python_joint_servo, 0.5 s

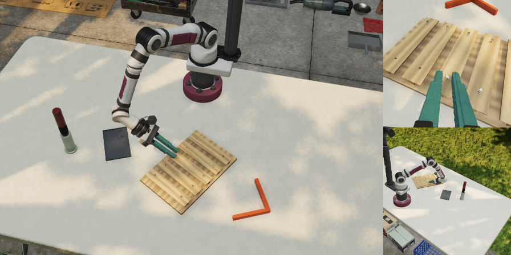R joints 31 59 93 28 82 8, 392 -25 44, 9 80 -59, 99 -14 -5, 14. Camera 1216 227 1241, -62 -14 -77, -23 97 1
arm.servo_j([0.536, 1.027, 1.622, 0.497, 1.425, 0.134])
arm.gripper.move(0.014)

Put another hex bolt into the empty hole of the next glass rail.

arm.servo_j([0.586, 0.896, 1.716, 0.478, 1.353, 0.408])
